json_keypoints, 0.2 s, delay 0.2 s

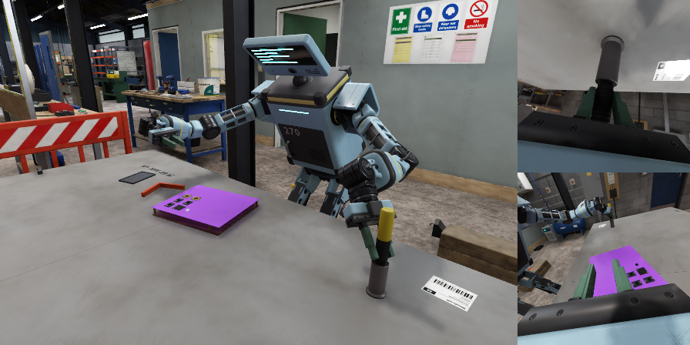R 638 -212 224, -12 96 -24, 99 12 0, 30. L 629 648 111, 40 61 -69, -84 55 0, 30. Base. Camera 1274 894 523, -67 -67 -32, -71 70 0
{"right": {"points": [652.7, -327.3, 252.1, 613.2, -214.6, 223.8, 663.3, -208.5, 223.7]}, "left": {"points": [581.2, 574.8, 193.4, 608.0, 661.3, 110.8, 649.6, 634.0, 110.7]}, "base": [0.0, 0.0, 0.000]}

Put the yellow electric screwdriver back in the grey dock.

{"right": {"points": [652.8, -327.2, 252.0, 613.4, -214.5, 223.8, 663.4, -208.3, 223.6]}, "left": {"points": [582.0, 575.6, 192.8, 600.4, 667.5, 110.2, 658.8, 629.3, 110.1]}}
